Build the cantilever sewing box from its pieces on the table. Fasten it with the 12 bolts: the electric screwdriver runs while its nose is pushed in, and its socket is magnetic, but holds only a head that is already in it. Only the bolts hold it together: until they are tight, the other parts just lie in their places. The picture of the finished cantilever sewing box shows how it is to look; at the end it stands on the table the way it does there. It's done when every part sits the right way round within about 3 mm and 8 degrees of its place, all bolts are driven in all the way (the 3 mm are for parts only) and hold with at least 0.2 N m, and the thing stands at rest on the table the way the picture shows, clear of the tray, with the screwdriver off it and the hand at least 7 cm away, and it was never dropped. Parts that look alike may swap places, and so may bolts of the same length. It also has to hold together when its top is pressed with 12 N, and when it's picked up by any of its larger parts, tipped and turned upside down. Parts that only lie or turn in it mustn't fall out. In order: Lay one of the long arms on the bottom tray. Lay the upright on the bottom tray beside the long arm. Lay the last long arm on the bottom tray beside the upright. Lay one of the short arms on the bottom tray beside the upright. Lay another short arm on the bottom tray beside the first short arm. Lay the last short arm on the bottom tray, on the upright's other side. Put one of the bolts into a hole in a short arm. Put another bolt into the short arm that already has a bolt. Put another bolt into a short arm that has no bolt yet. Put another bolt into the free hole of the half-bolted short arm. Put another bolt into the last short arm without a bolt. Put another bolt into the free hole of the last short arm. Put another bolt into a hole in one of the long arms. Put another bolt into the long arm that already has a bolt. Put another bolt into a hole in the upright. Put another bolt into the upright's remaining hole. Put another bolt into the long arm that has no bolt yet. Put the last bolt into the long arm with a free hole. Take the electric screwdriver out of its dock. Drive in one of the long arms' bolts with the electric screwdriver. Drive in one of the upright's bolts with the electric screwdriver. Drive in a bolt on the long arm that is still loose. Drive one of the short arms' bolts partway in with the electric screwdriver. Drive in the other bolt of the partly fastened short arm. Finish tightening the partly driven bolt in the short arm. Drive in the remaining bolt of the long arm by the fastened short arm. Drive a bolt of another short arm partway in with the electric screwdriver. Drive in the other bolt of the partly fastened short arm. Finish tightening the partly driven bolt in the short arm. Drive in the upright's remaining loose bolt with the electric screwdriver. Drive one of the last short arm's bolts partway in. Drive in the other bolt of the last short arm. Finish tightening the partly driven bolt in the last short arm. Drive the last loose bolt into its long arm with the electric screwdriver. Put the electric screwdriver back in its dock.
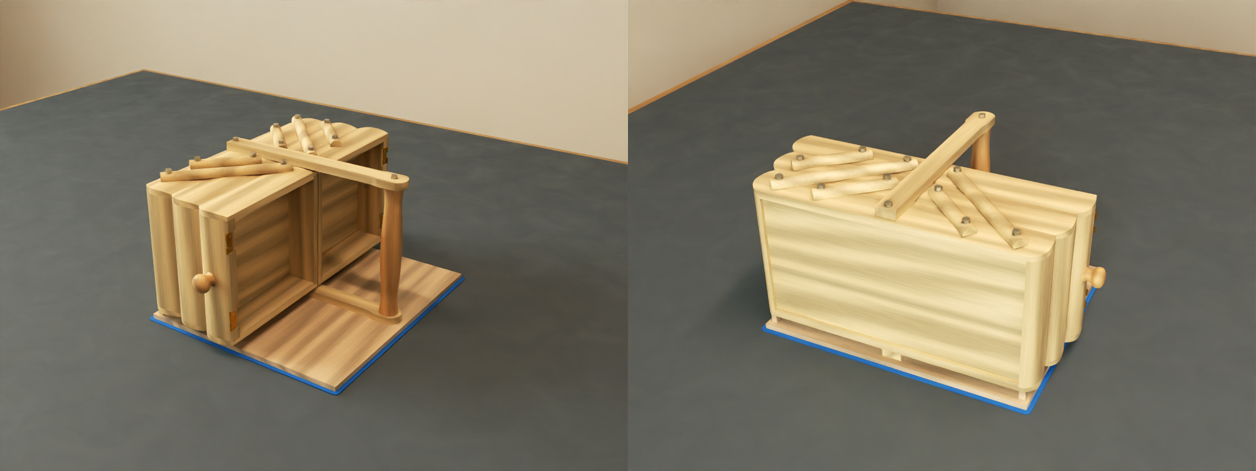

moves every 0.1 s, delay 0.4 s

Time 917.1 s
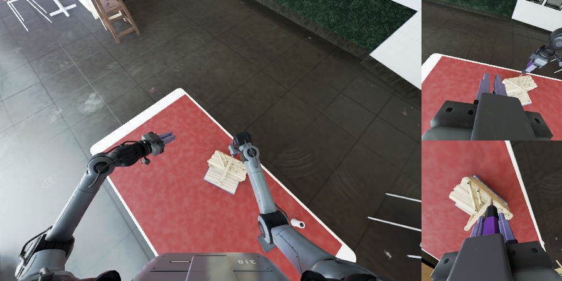C568 R536710311502600500591498541032e556650224 L453658320560552560570500429013e377628212 E500569

R500504498
hold
R500505498
hold
